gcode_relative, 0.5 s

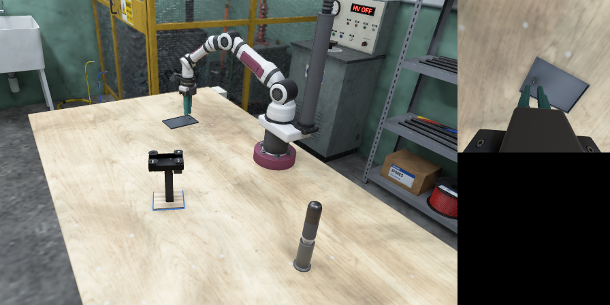R 149 -495 38, 1 0 -100, 90 43 0, 14. Camera 830 913 728, -48 -72 -50, -85 52 6

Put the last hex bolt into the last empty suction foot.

G91 G1 X-1.1 Y-0.3 Z-6.5 A0.2 B-0.1 C-0.2 S14.0
